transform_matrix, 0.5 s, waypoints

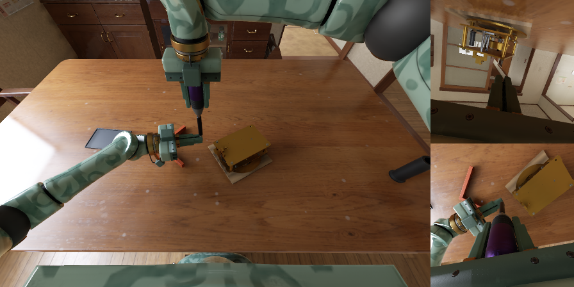R 490 44 252, 0 1 -100, 0 -100 -1, 34. L 488 54 101, 22 -97 -12, 97 22 0, 3. Base. Head 0 55. Camera 166 0 534, 57 0 -82, 0 -100 0
right matrix: 1.000 -0.003 -0.003 0.490 -0.003 -1.000 0.005 0.044 -0.003 -0.005 -1.000 0.252; gripper: 0.034
left matrix: -0.028 0.975 0.221 0.488 0.113 0.223 -0.968 0.054 -0.993 -0.002 -0.117 0.101; gripper: 0.003
base: 0.000 0.000 0.000
head: -0.001 0.960

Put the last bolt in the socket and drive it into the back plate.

right matrix: 1.000 -0.003 -0.004 0.490 -0.003 -1.000 0.005 0.045 -0.004 -0.005 -1.000 0.239; gripper: 0.000
left matrix: -0.028 0.975 0.221 0.488 0.113 0.223 -0.968 0.054 -0.993 -0.002 -0.116 0.101; gripper: 0.000
